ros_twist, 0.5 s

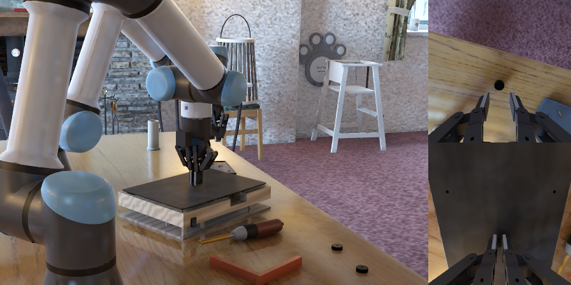R 393 9 96, 0 -1 -100, 48 -88 1, 7. L 633 573 72, -1 -1 -100, 26 -97 0, 35. Camera -56 -1439 525, 32 92 -22, 95 -32 2

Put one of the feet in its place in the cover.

right_twist: {linear: {x: 0.003, y: -0.003, z: -0.008}, angular: {x: 0.00, y: 0.00, z: 0.00}}
right_gripper: {position: 0.000}
left_twist: {linear: {x: 0.000, y: 0.000, z: 0.000}, angular: {x: 0.00, y: 0.00, z: 0.00}}
left_gripper: {position: 0.035}
